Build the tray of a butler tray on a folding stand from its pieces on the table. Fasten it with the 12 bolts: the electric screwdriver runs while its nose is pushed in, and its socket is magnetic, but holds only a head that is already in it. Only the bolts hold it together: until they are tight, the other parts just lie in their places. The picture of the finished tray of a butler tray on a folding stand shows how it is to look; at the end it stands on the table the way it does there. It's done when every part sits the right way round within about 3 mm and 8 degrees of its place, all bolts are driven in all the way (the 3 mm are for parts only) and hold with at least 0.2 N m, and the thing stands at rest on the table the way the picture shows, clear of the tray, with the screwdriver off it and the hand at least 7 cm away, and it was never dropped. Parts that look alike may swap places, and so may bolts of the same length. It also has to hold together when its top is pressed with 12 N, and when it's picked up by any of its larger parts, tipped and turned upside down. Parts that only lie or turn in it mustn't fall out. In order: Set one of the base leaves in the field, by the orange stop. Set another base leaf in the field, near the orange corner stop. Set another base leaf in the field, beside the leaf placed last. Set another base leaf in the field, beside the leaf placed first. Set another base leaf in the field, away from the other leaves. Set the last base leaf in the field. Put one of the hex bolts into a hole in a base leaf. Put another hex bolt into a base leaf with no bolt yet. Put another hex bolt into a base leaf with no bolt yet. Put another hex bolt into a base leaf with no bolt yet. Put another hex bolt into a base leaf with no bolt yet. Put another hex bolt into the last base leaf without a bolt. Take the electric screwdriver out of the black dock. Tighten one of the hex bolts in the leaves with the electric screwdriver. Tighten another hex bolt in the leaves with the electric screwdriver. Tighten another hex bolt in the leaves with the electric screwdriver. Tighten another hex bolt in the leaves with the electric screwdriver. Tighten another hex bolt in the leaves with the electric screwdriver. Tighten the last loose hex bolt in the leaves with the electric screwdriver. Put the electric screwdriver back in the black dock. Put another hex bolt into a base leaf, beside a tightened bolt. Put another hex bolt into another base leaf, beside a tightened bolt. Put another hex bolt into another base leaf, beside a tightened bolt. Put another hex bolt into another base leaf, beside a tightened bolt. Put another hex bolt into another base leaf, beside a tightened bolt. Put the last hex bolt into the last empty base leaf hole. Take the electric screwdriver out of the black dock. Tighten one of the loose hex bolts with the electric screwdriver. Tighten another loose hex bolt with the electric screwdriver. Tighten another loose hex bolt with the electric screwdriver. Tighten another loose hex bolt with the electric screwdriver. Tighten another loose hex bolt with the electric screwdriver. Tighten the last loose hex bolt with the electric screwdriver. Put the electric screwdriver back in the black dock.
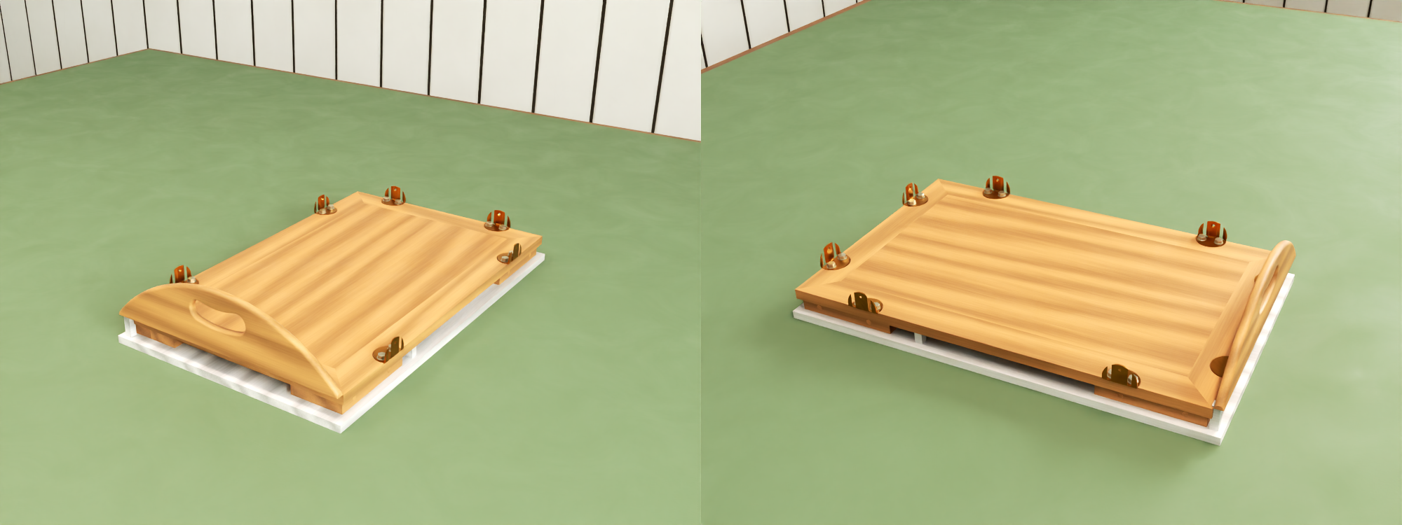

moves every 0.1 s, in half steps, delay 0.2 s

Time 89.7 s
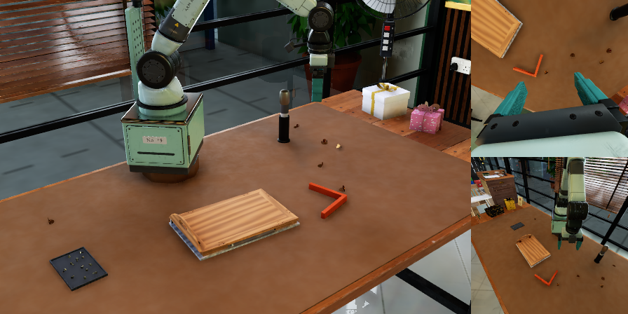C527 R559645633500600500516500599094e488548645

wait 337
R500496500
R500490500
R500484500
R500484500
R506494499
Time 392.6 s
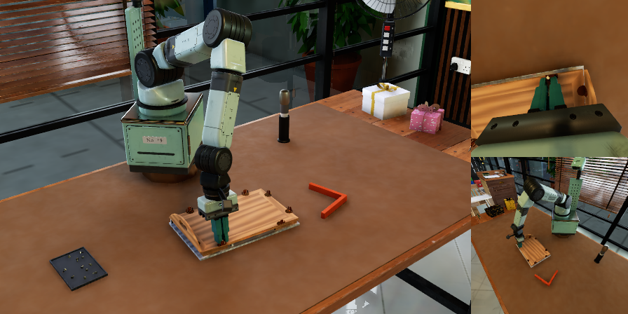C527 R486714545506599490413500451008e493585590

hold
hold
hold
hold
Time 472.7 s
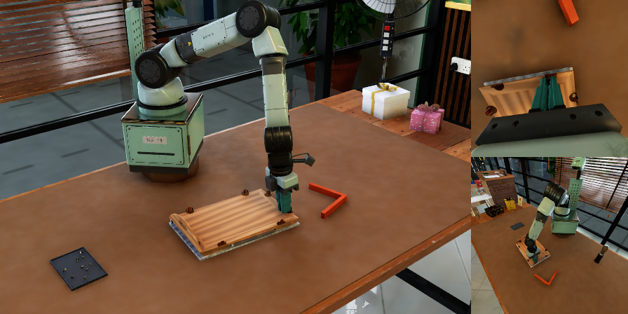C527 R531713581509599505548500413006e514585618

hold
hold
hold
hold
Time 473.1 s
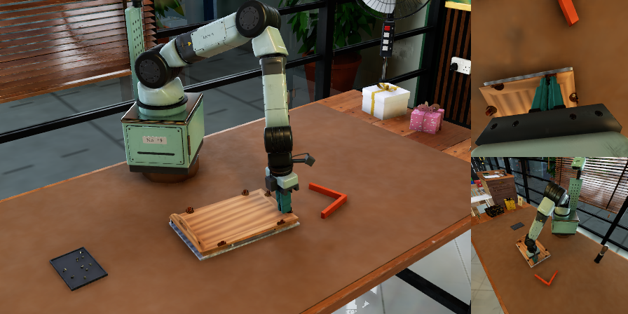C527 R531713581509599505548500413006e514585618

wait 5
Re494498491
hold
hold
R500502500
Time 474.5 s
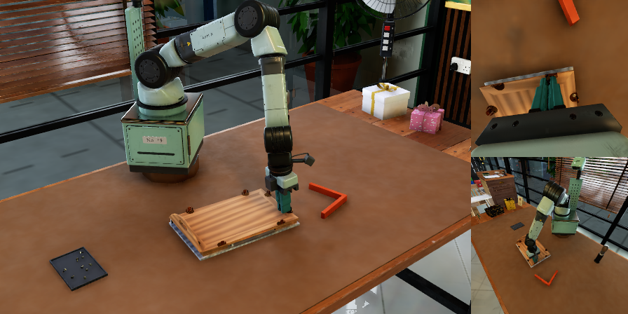C527 R531713581509599505548500412006e513585617

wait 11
R500498503
hold
hold
R500498500
hold
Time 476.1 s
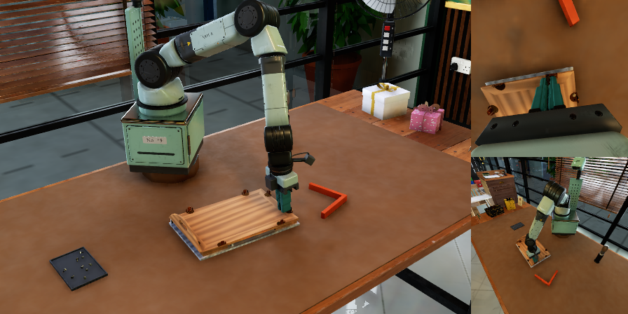C527 R531713581509599505548500413006e513584617

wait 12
R500502500
hold
R500504500
R500504500
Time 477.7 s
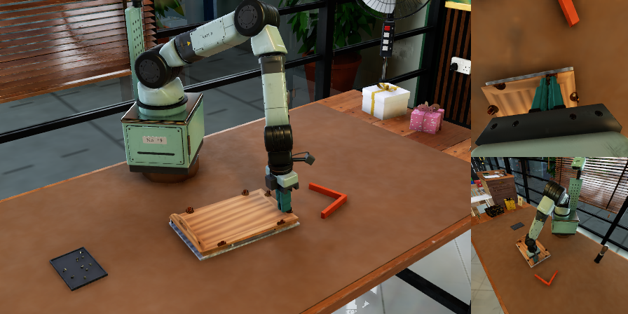C527 R531713581509599505548500413006e513584617

R500504500
R500504500
R500504500
R500504500
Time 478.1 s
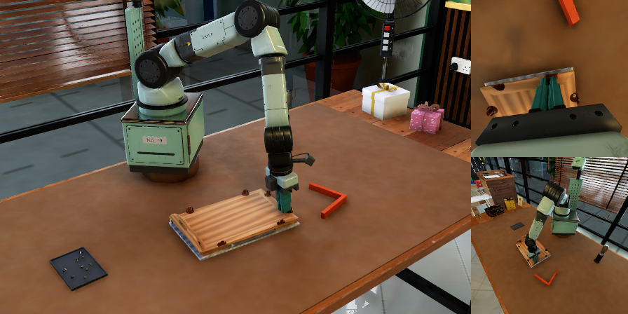C527 R531714581509599505548500412006e514585617

R500504500
R500504500
hold
hold
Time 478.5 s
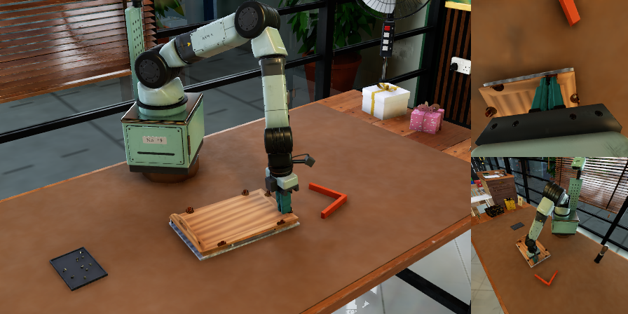C527 R531714581509599505548500412006e514585617

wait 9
R500504500500500500503
hold
hold
hold
hold
hold
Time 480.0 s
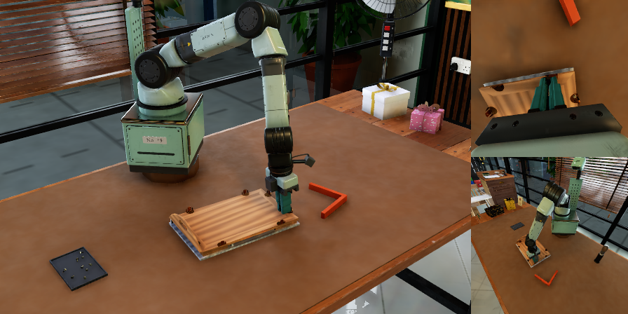C527 R531714581509599505548500412008e514585617

hold
hold
hold
hold
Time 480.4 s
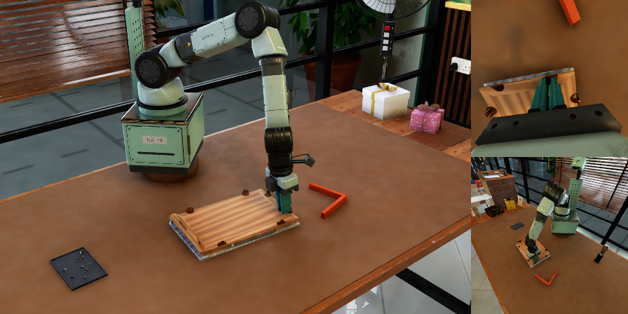C527 R531714581509599505548500412008e514585617

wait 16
R498500499500498500500
R498494499499498502500
R498490499498498503500
R500490500497498505500
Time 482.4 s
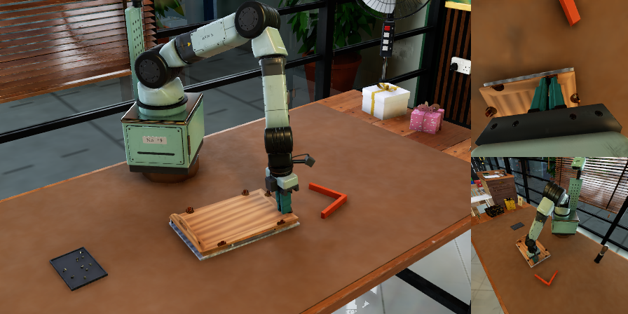C527 R531714581509599505549500413009e514585617

R498494499497498505500
R499496502498498503500
R499498502498500503500
R500498500
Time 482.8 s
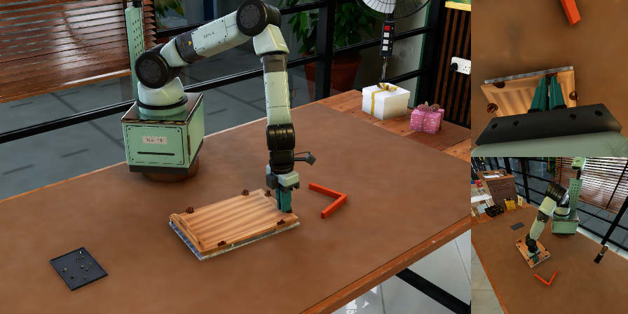C527 R531712581506600503550500413009e515585620

hold
hold
R500500500500500500497
hold
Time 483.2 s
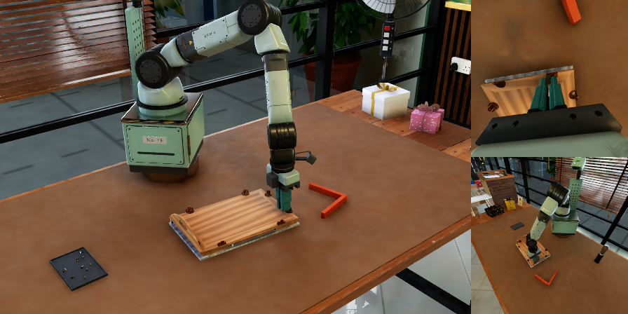C527 R531712581505600502550500413009e516585622

R500500500500500500497
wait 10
R500502500
R500504500
R500504500
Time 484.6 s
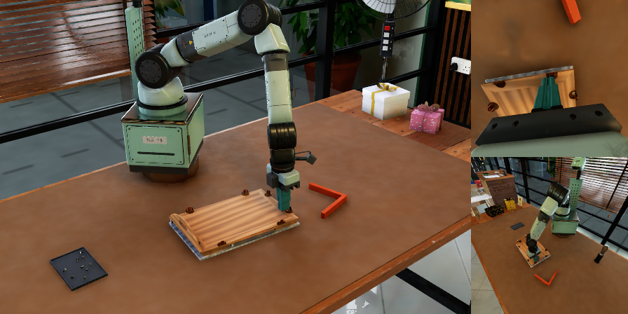C527 R531712581505600502550500413001e516585622

R500504500
R500504500
R500504500
hold
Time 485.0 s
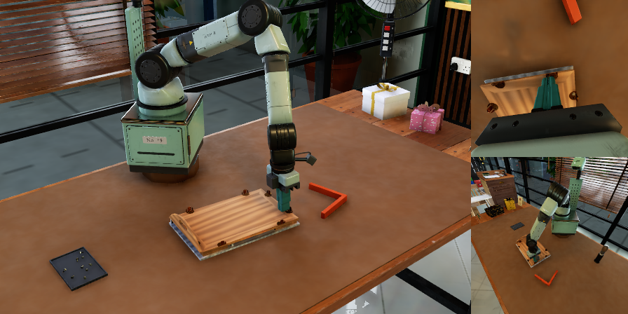C527 R531713581505600502550500413001e516585621

R500504500
hold
hold
hold
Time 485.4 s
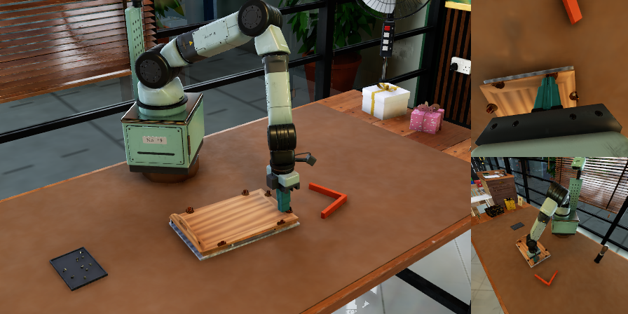C527 R531713581505600502550500413000e516585621

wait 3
Re496500492
hold
hold
R502502501
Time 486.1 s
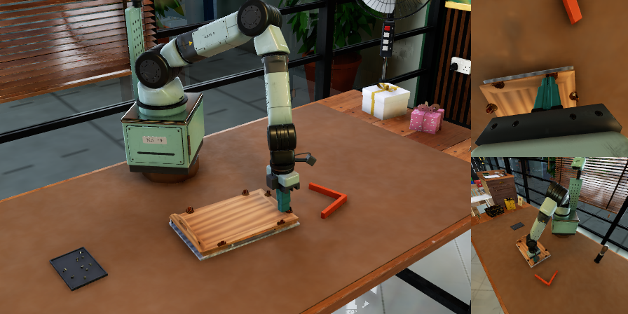C527 R531713581505600502550500413000e515585621

hold
R500504500
hold
hold
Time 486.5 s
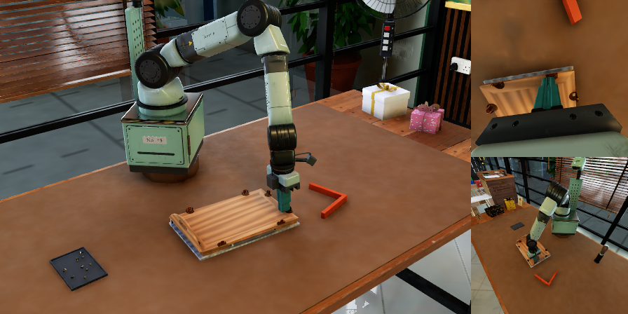C527 R531713581505600502550500413000e515585620

R500502500
hold
hold
R498504499
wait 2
R500502500
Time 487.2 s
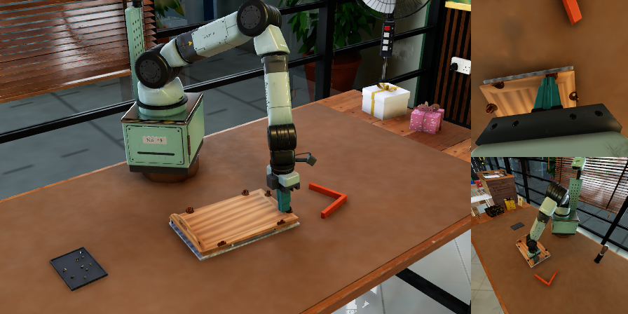C527 R531713581505600502550500414001e515585620

hold
hold
hold
hold
